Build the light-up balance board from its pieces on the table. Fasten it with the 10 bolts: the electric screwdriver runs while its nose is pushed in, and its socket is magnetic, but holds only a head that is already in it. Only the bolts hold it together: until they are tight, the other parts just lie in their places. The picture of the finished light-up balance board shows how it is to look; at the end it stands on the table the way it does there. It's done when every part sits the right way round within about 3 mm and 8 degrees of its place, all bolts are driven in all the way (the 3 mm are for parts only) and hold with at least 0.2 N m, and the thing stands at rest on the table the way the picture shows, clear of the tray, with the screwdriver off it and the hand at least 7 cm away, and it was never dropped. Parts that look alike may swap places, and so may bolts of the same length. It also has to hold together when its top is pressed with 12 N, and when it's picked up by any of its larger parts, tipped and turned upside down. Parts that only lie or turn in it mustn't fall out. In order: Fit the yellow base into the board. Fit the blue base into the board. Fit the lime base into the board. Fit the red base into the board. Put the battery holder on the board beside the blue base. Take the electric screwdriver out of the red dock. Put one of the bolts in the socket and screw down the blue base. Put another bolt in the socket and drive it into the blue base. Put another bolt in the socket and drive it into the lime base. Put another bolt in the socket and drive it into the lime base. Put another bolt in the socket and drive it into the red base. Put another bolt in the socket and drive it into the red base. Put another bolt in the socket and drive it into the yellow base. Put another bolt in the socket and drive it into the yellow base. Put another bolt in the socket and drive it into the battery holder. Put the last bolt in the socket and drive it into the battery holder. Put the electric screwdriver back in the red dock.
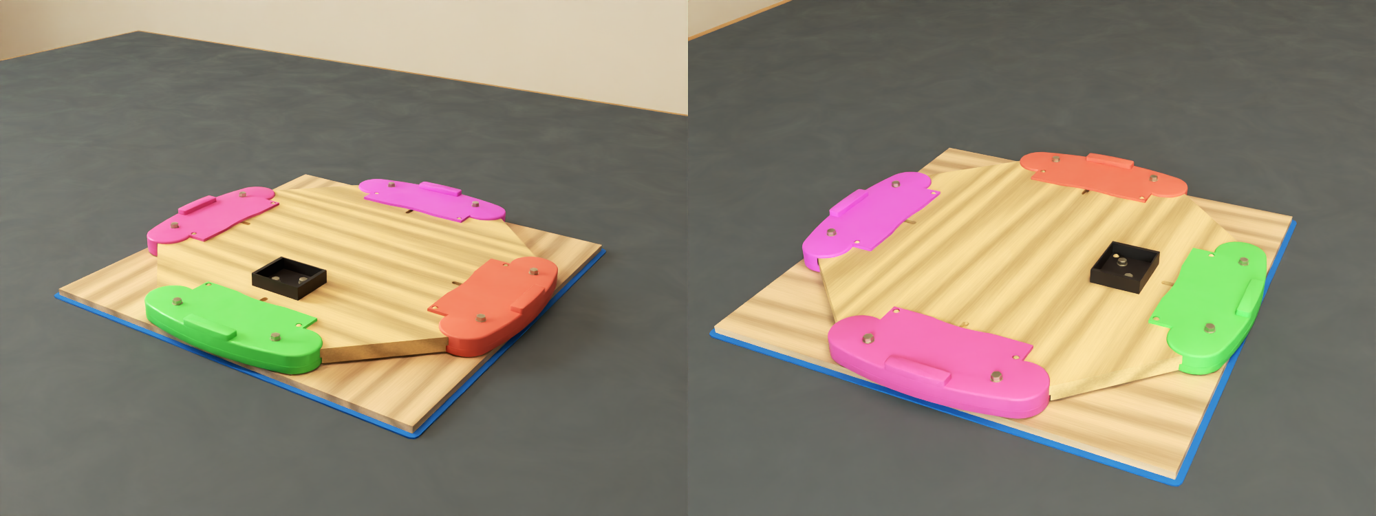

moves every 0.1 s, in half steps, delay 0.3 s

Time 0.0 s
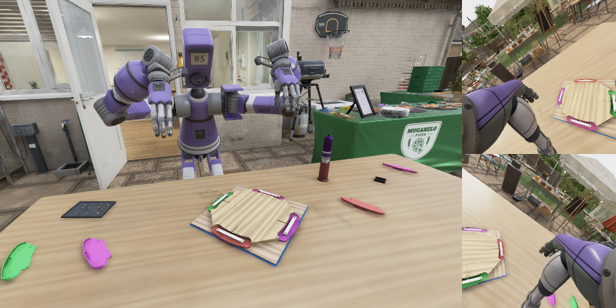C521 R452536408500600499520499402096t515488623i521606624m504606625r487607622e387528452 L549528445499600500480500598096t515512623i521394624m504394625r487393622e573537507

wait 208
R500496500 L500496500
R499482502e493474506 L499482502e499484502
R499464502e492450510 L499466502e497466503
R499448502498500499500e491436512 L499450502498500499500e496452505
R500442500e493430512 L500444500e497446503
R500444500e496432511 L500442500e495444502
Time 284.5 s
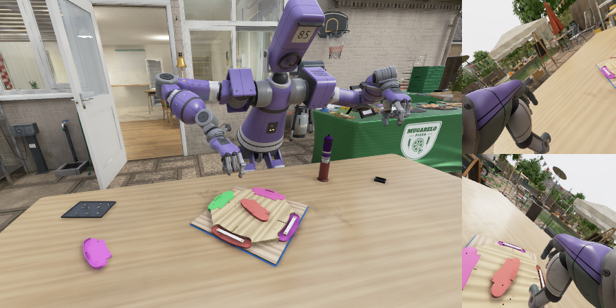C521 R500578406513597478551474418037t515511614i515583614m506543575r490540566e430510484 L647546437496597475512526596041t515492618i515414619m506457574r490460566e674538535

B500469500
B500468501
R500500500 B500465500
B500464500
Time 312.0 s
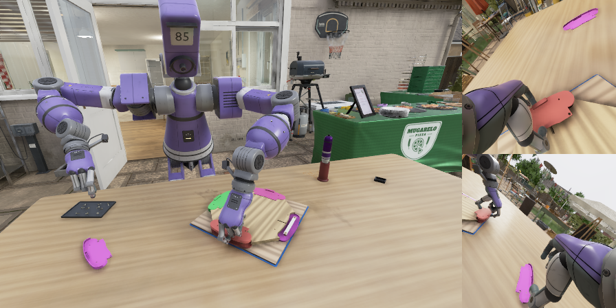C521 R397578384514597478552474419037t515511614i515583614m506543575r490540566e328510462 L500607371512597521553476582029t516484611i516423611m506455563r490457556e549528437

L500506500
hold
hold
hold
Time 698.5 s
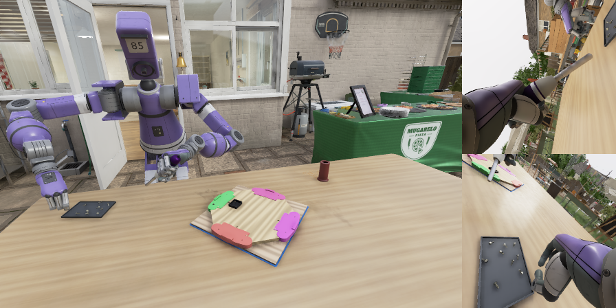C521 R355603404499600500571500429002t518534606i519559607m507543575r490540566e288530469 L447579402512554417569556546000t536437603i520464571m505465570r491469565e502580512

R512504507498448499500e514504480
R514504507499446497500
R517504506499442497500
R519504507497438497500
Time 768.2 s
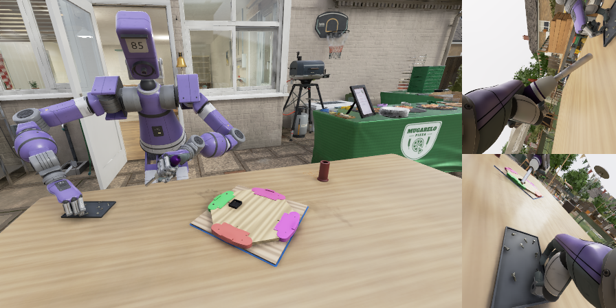C521 R359614408502600492584494447008t517531607i518563608m506543574r490540566e289540472 L447580402512554416569556546000t535437602i520464570m506465570r490468564e503579511

R500502500 Lr499488490
R500504500
R500506500 Lm500490487
R500506500
hold
R500504500
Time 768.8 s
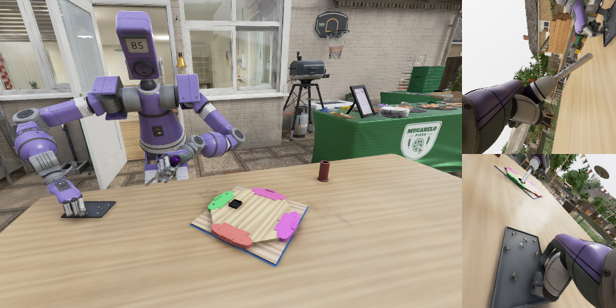C521 R359614408502600492584494447007t517531606i518563608m506543574r490540566e289541472 L447580402512554416569556546000t536437602i520464570m506465570r491468564e503579511

Rt500499500 Li501492486
hold
Rt501499501
R500502500
hold
Ri500501500e500512504 Lm499490487
Rt500499501 Lr499488490
hold
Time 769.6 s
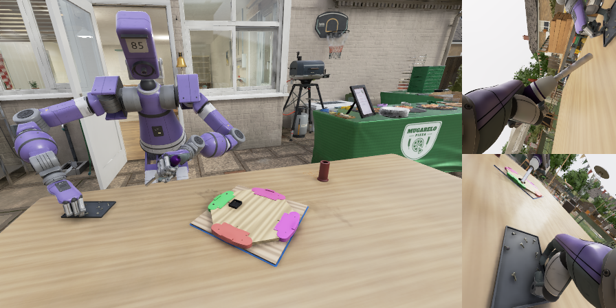C521 R359614408502600492584494447008t517531606i518563608m506543574r490540566e289541472 L447580402512554416569556546000t535437602i520464570m506465570r491468564e503579511

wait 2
Rt500500501i500499500
Rt500504500i500495500 Lm500489488
hold
Rt500504500i500495500
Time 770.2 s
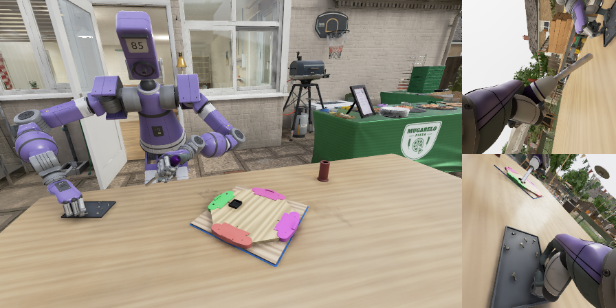C521 R359614408502600492584494447008t517531606i518564607m506543574r490540566e289542472 L447580402512554416569556546000t535437602i520464570m505465570r491468564e503579511

R500498500i500495500
Ri501495500 Lm501490487
Rt500502500i501495500
R501504498t500502500i501495500
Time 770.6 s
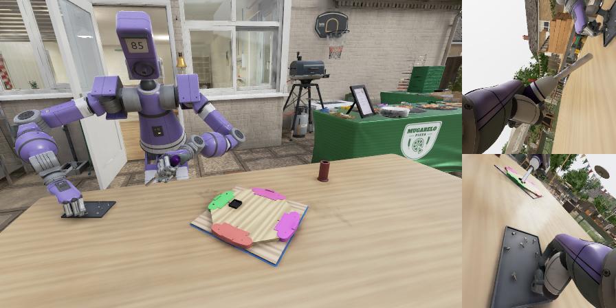C521 R359614408502600492584494447001t517535606i518559608m506543574r490540566e289542472 L447580402512554416569556546000t535437602i520464570m505465570r491468564e503579511

Rt500503500i500495500
Rt500503500
Rt500503500
Rt500499500
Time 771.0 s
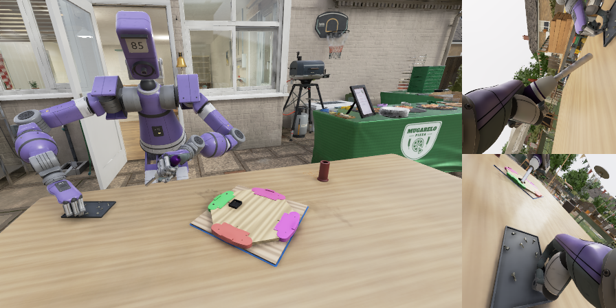C521 R360614407502600492584494447000t517537606i519553608m506543574r490540566e289542472 L447580402512554416569556546000t535437602i520464570m506465570r491468564e503579511

Rt500501499i500497499m500500499r500500499
R499502502i501497498m500500497r500500497
Rt501503498i501497498 Lm500489487
R499498502m500500497r500500497
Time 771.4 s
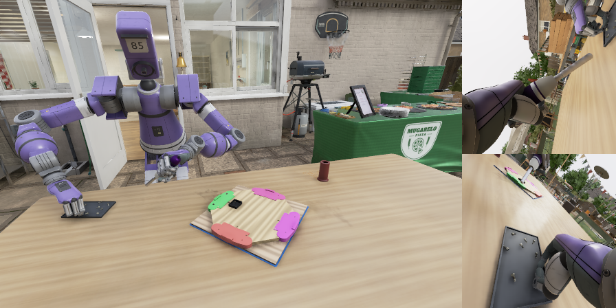C521 R360614407502600492584494447000t517538606i519551608m506543573r490540566e289542472 L447580402512554416569556546000t535437602i520464570m506465570r491468564e503579511

R499494502t500503499m500500497r500500497
Rm500500497
Rm500500497r500501498
Rm500501498r500501498
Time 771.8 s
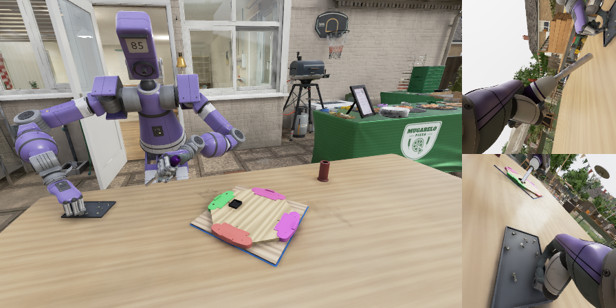C521 R359614408502600492584494447000t518538606i520551607m506543569r490540562e289542473 L447580402512554416569556546000t535437602i520464570m506465570r491468564e503579511

hold
Rr500501499
Lm499489488
hold
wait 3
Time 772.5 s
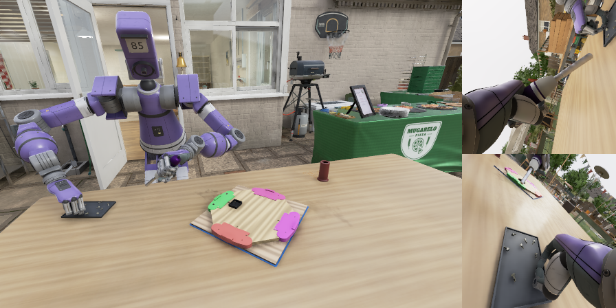C521 R359613408502600492584494447000t518538606i520551608m506544566r490542559e289542473 L447580402512554416569556546000t535437602i520464570m505465570r491468564e503579511

hold
Lm500490487
hold
R500496500500498500500
R500492500499496502500t501502499
R499486502494490504500
R502484505491478507500 Lm501490487
R504486508487464512500
R507490511484452515500
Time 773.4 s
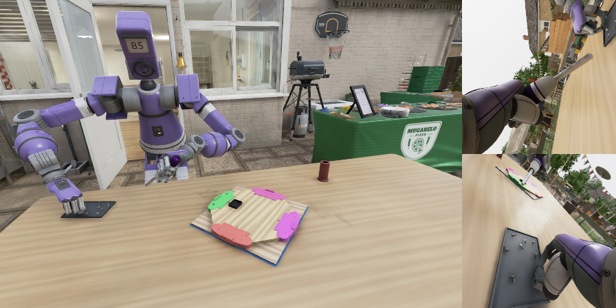C521 R359612408501600491586494450000t518538606i520551608m506544566r490542559e288541473 L447580402512554416569556546000t535437602i520464570m505465570r491468564e503579511

R508492514480446518500 L494498498
R506494513478444518500 L481498495
R504494512478444518500 L460498492
R504496512479444516500 L435498486
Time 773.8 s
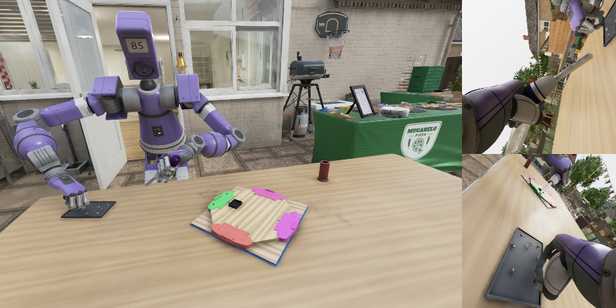C521 R360609409496598479598500479000t518538606i520551608m506544566r490542559e289541472 L447580402512554416569556546000t535437602i520464570m506465570r491468563e503579511

R506496513477444515500 L416498484
R504496512475444510500 L408498483e432528453
R502494511474446505500 L410498483m500489488
R500494513474446501500 L408496483
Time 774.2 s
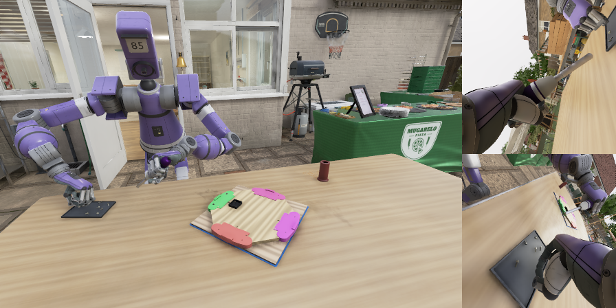C521 R361608411497592462598511518000t518538606i520551608m506544566r490542559e289541471 L435580399512554416569556546000t535437602i520464570m506465570r491468563e494584504

R501496513475448499500 L408500485
R500498511474448496500 L406502484
R501498509475450497500 L413506487501500503500
R501498509475450497500 L422516492
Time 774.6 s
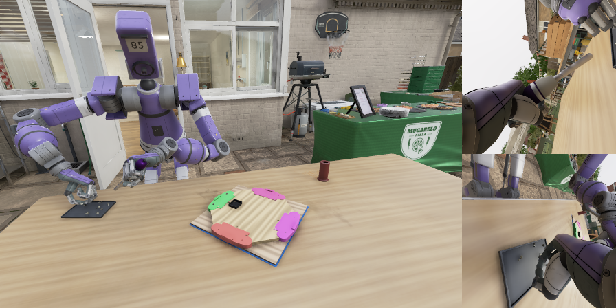C521 R362607413513584447584519551000t518538606i520551608m506544566r490542559e288540473 L416580395512554416569556546000t535437602i520464570m506465570r491468563e478589496

R500496506477456498500 L436522500
R500498506480462497500 L450526507m499490488e460510504
R500498504485472499500 L464524510502500501500
R502498501492484499500 L476522508i502492486
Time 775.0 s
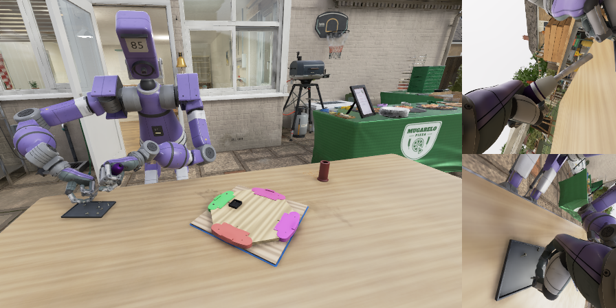C521 R363606415534574442563528573000t518538606i520551608m506544566r490542559e287540475 L399583393512554417569556546000t535437602i520464570m506465570r491468563e463593493

R502500501 L485512507
L492504504
R499500502
L498498499
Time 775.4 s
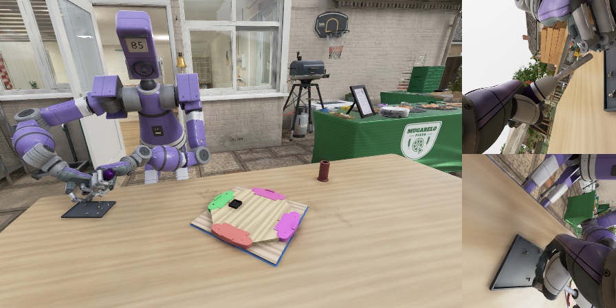C521 R364605415543569442553533578000t518538606i520551608m506544566r490542559e287541475 L394587394512554417569556546000t535437602i520464570m505465570r491468563e458594494

Rt500502499 Lm500490487
hold
hold
hold
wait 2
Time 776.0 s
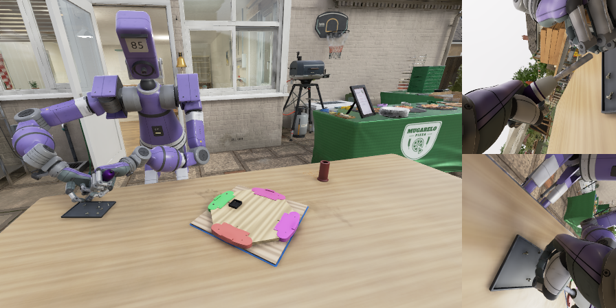C521 R364605416543569442553533578000t518538606i520551608m506544566r490542559e287541475 L393587394512554417569556546000t535437602i520464570m505465570r491468563e457594494

Li501492486
Lm501489488
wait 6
Lm500490488
hold
hold
hold
hold
Lm499490488
hold
hold
Lr500488490
hold
hold
Lr499488490
hold
Lm500490488
hold
hold
hold
hold
Lm501490488
Lr498488490
hold
hold
hold
hold
hold
Lm500490488
hold
hold
hold
hold
hold
Lm499490488
hold
R500496500
R503490499
R505488498i500497498e500492494
R505490498 Lr499488491
R504492500
R504496500 Lm500490488
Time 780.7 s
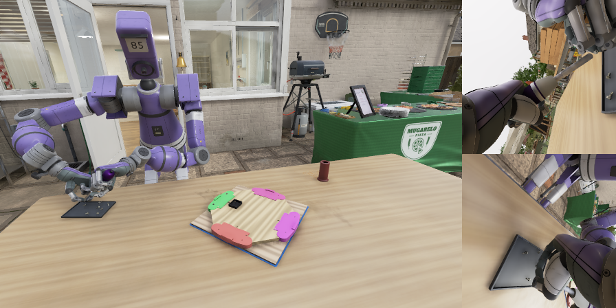C521 R364604415543570442553533578000t518538606i520551608m506544566r490542559e287540475 L393587394512554417569556546000t535437602i520464570m505465570r491468563e457595494

hold
R503498499
R503496499
Lm501490487
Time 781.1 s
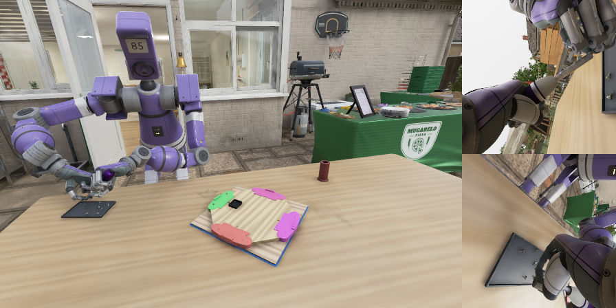C521 R365603415543569442553533578000t518538606i519551607m506544566r490542559e287539474 L393587394512554417569556546000t535437602i520464570m505465570r491468564e457595494

R503498499
hold
R504498500t499502499
R504498500501500503500
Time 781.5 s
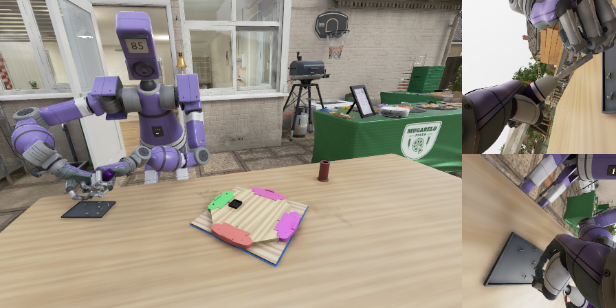C521 R365603415543569442553533578000t519538606i519551607m506544566r490542559e287539474 L393587394511554417569556546000t535437602i520464570m506465570r491468564e458595494

R503498499502500505500
R503498499502502505500 Lr500488490
hold
hold
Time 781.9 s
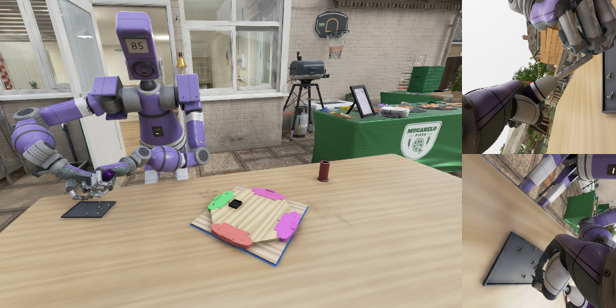C521 R366603415542570443553533578000t519538606i519551607m506544566r490542559e287540473 L393587394511554417569556546000t535437602i520464570m506465569r491468564e458595494

R502500501492506504500 L500502504508494496500m500489488
R502500501482516508500 L504504506519484494500
R503500503475522510500 L505504508527476491500r499488490
R503500503473524509500 L507504511529474492500
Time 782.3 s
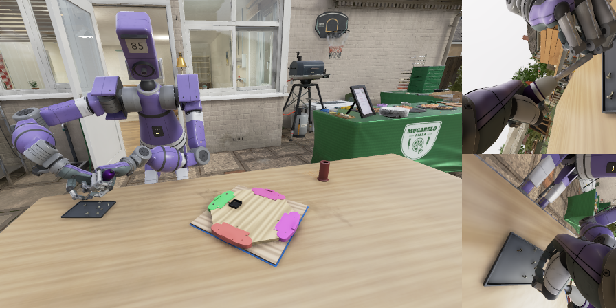C521 R366603415540572443553533578000t519538606i519551607m506544566r490542559e288540473 L393587394511555417569556546000t535437602i520464570m506465569r491468563e458595494

R504498501481518506500 L505504510522482493500
Rt498502499 Lr498488490
R501498498505494498500 L496496499495504502500m499490488
R499498497520482493500 L491494495481516506500
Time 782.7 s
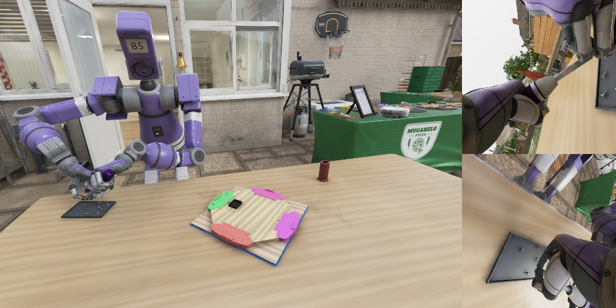C521 R365603414527564428560547565000t519538606i519551607m506544566r490542559e286538476 L395589396524566428564545563000t535437602i520464570m506465570r491468563e452594492

R499498497528474489500 L490492492471524508500
R499496497530472488500 L490492492469526510500
R499496497529472490500 L488492493469526510500
R500496496529472490500 L488490493471526510500i502492486
